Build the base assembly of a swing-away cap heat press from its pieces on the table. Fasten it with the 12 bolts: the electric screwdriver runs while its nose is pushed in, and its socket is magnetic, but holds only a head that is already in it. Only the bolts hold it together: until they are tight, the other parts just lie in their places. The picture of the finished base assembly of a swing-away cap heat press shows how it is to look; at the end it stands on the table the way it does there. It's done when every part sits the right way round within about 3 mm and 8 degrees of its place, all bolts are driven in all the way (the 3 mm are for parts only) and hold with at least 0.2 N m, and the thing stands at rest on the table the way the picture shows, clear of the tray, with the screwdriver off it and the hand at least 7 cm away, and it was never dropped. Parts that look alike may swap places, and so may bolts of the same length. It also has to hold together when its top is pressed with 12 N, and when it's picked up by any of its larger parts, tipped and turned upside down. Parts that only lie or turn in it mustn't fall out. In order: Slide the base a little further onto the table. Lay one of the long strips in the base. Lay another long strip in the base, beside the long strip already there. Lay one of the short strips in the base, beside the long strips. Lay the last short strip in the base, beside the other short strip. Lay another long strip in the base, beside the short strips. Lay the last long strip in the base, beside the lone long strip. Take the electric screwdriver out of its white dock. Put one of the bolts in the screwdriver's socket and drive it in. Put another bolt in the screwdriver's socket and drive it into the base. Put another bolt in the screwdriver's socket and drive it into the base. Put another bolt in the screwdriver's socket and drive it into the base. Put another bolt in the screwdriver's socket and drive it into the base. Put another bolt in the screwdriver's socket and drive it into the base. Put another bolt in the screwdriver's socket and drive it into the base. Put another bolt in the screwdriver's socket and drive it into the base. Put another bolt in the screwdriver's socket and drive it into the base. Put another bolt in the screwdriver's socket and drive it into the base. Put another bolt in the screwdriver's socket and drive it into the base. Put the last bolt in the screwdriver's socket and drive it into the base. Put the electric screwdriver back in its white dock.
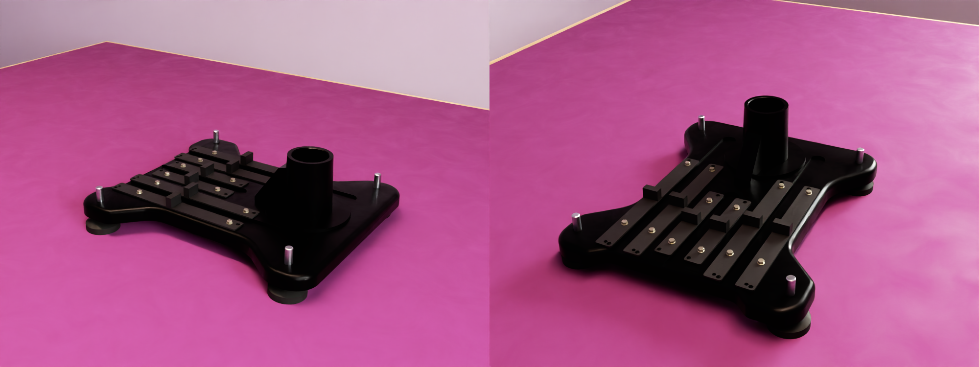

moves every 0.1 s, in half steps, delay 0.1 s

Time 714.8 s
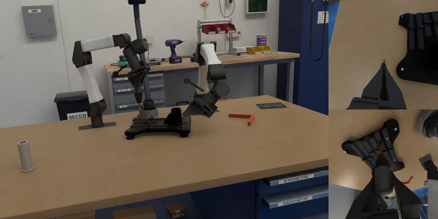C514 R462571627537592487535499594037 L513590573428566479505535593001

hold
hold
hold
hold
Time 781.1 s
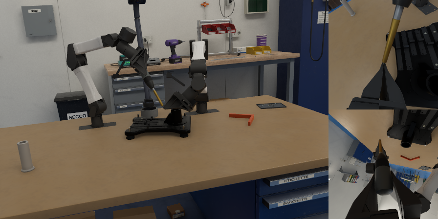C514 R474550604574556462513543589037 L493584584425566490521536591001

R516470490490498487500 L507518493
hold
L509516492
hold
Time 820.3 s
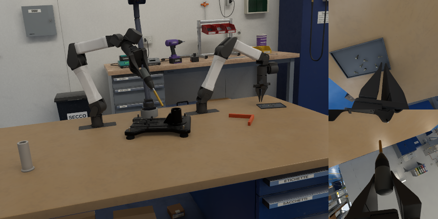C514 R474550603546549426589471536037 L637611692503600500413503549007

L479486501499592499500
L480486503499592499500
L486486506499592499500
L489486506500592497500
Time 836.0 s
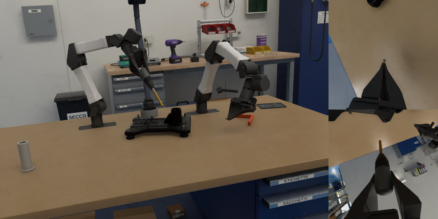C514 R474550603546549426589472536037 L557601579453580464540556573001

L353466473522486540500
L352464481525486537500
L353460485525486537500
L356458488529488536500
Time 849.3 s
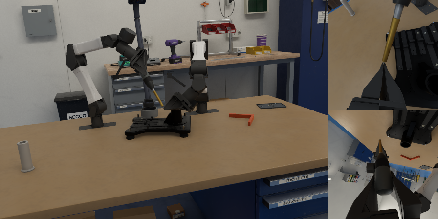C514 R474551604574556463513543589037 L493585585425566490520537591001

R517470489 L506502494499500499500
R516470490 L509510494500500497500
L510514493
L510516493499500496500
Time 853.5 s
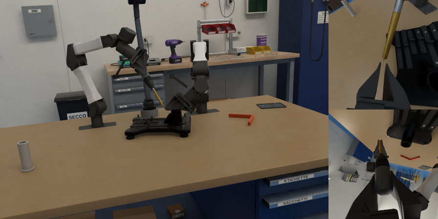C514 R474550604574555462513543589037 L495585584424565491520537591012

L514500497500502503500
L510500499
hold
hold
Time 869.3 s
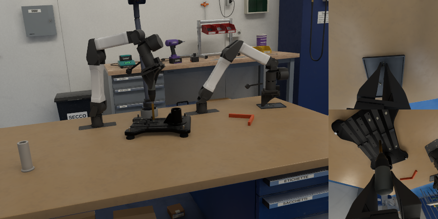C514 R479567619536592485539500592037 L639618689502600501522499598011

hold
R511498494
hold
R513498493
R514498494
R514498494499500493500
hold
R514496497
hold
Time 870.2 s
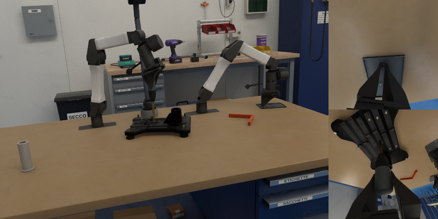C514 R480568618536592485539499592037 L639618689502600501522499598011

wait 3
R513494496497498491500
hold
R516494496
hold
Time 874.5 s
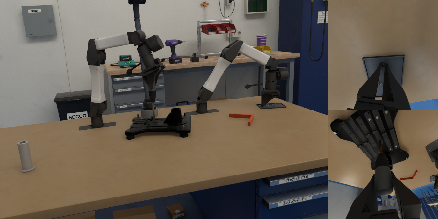C514 R480568619536592485539500592037 L639618689502600501522499598006

R510496499499500493500
R508500500499500496500
R506506503 L503502500
R503510503500500497500
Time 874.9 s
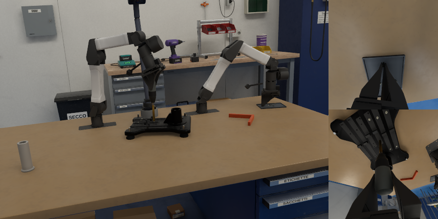C514 R480569619536592485539500592037 L639618689502600501522499598006

R499514504501502499500
R497518503
R494518503503502503500
hold
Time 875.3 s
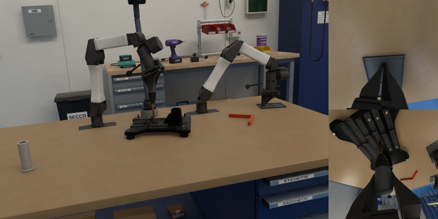C514 R479570619537592485539500592037 L639618689502600501522499598006

R497514503
hold
hold
hold
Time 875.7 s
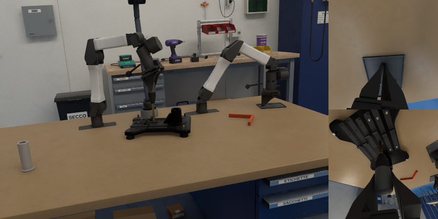C514 R479570619537592485539500592037 L639618689502600501522499598006

hold
hold
hold
hold
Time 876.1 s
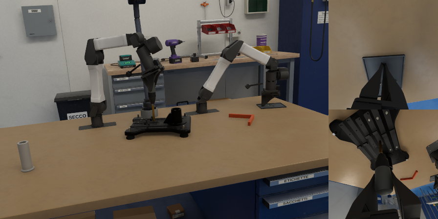C514 R479571619537592485539500592037 L639618689502600501522499598006

hold
hold
hold
hold
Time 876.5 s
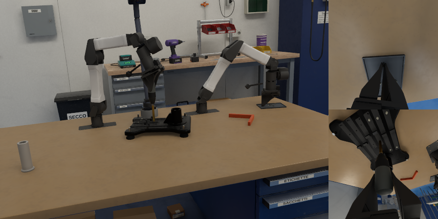C514 R479571619537592485539500592037 L640618689502600501522499598006

hold
hold
hold
hold
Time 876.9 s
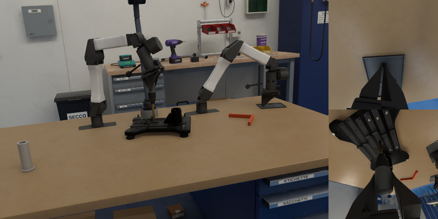C514 R479571619537592485539500592037 L640618689502600501522499598006

hold
hold
hold
hold
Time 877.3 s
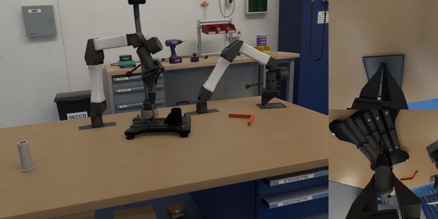C514 R479571619537592485539500592037 L640618689502600501522499598006

hold
hold
hold
hold
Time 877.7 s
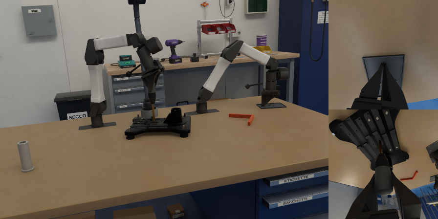C514 R479571619537592485539500592037 L640618689502600501522499598006

hold
hold
hold
hold
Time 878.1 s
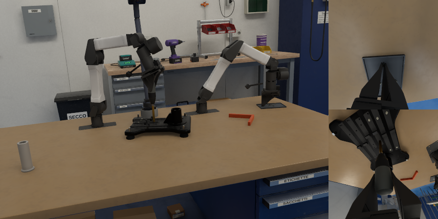C514 R479571619537592485539500592037 L640618689502600501522499598006

hold
hold
hold
hold
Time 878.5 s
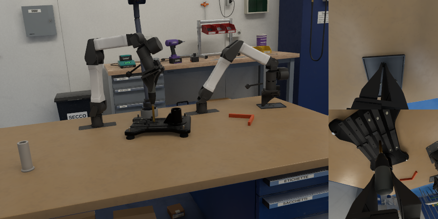C514 R479571619537592485538500592037 L640618689502600501522499598006

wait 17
R496500501503504503500 L500500500500508500500
R494484497499506501500 L499494501500524500500
R500464486493516493500 L500490503500546500500
R514446469482532481500 L506492506501570499500
R523430452473550467500 L508494506500590497500
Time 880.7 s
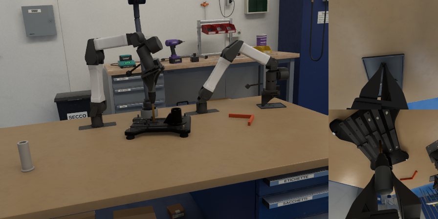C514 R479569618537591484540500592037 L640617689503600501531498595006

R526426438466564454500 L510496504501604499500
R525426431464572443500 L513496504501610499500
R520428429464574438500 L514496503503612497500
R516428431467574435500 L516498502501612496500
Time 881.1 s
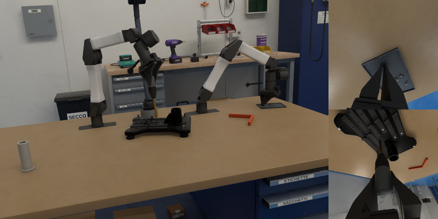C514 R480561613544582463561503579037 L640617690502600501568498573006

R516424434469572432500 L514498500501610496500
R515420435472570429500 L516498499501610496500
R510420439475566426500 L516498496501608499500
R506422446476560428500 L513498496501598499500
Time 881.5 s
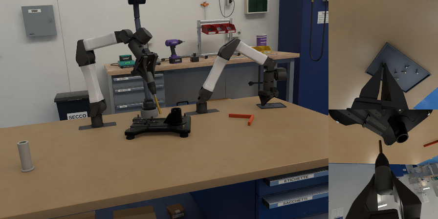C514 R478555606547565441581494558037 L640617690502600500594498534006

R502426456481552432500 L510500496501584499500
R502436467485542439500 L503502497500560497500
R500450477490532450500 L499506499499534499500
R502466487495522463500 L499506499499514499500
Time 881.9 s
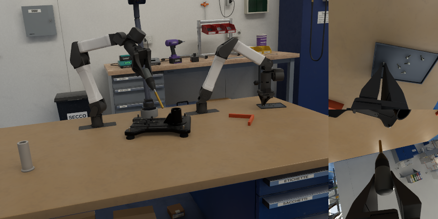C514 R476549602546549426589476539037 L639618690502600500600498496006

R504478496499510476500 L500504497
R507484499500504486500
L501502499
R510482499
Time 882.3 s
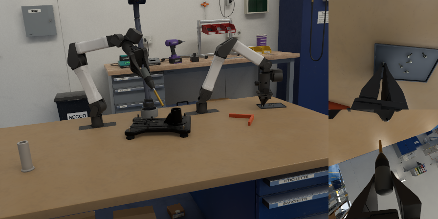C514 R475549603546548425589472536037 L639618690502600500600498494006

hold
hold
L503502497499502499514
L503502497499502499506
hold
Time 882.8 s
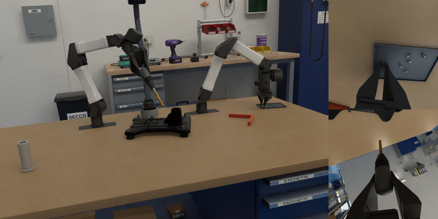C514 R475549603546548425589472537037 L639618690502600500600498494012

hold
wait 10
L496498499499496501500
L487486504500482503500
L479476510500464503500
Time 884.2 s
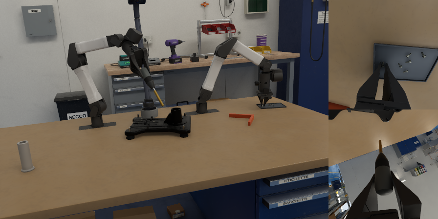C514 R475549603546548425589472537037 L639618690502600500600498495012

L474472514501442501500
L470474515503424500500
L466478514503412500500
L465480510503404500500
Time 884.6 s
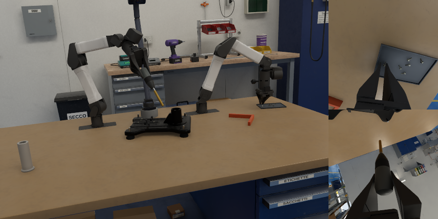C514 R475549603546548425589472537037 L637614692502600501598497521012

L465480507501402499500
L467480504503402497500
L470482501503404497500
L473482498503404497497
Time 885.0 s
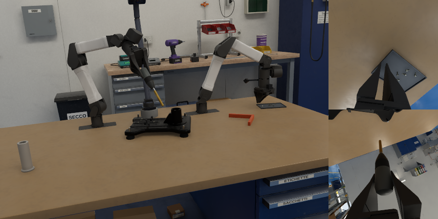C514 R475549603546548425589472537037 L632612693503600503577496564012

L476484498503404497500
L479484496503404497500
L482484493503404497500
L485484490501404496500
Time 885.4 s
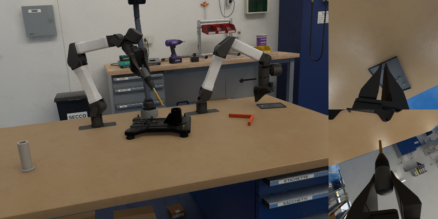C514 R475549603546548425589472537037 L630610692503600504549495587008

L486484489501404496500
L492484489501404496500
L497488489501406496500
L503494489500406494500
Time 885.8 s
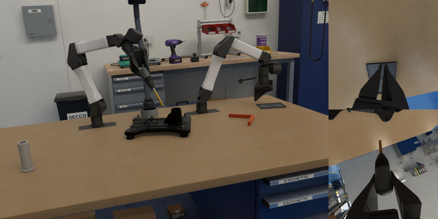C514 R475549603546548425589472537037 L629608691503600505504495600008

L507504490500406494500
L511510492500404494500
L517512492501404493500
L520514492501404493500
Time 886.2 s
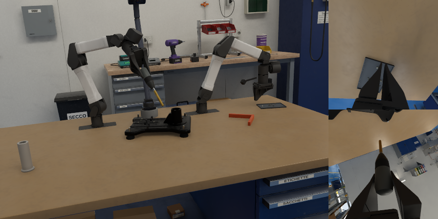C514 R475549603546548425589472537037 L630609690503600506468496595008

L524514493501404493500
L525516497501404493500
L528516500501406493500
L530516502501406493500
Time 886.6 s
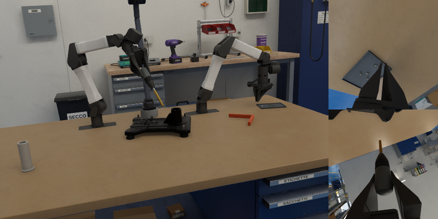C514 R475549603546548425589472537037 L633611689503600507433497574008

L532516504503406492500
L534516509503406492500
L534514512503408492500
L534514514503412492500
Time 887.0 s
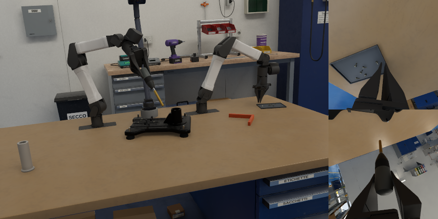C514 R475549603546548425589472537037 L636612690503600509409499541008

L532512516503422492500
L530510516501432493500
L524512516501448493500
L518514513501462496500
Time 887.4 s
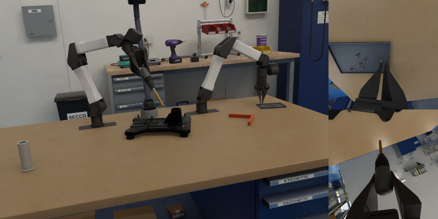C514 R475549603546548425589472537037 L640614692503599510401502510008

L508516509500478497500
L503516506500490500500
L501512504
hold
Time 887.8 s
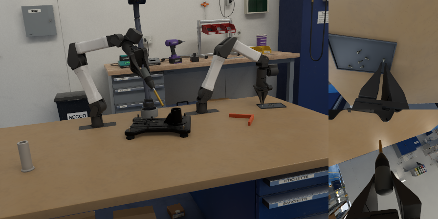C514 R475549603546548425589472537037 L640615692502599510400502502008

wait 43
L503502503501498499500
hold
L506504503500500497500
hold
L506504506501500496500
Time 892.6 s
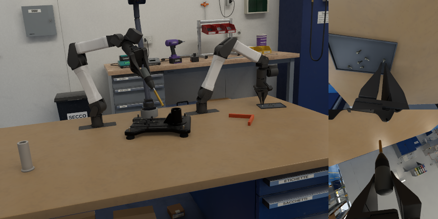C514 R475549603546548425589472537037 L641616693503599510400503502008

R510482496 L506508503
L503510503501500496500
L501510501
L501510501500500497500
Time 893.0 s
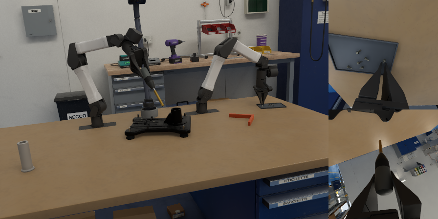C514 R475549603546548425589472537037 L640617693503599510400503502008

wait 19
L501500501500500500500
L497496500
L496494501
L497492500
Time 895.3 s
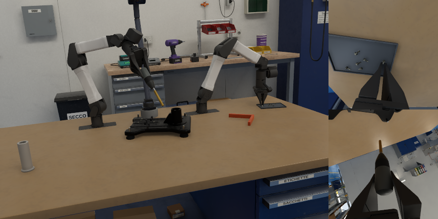C514 R475549603546548425589472537037 L640617693504599510400504501008

L499490501
L501490501
L506492503500500497500
L506500503
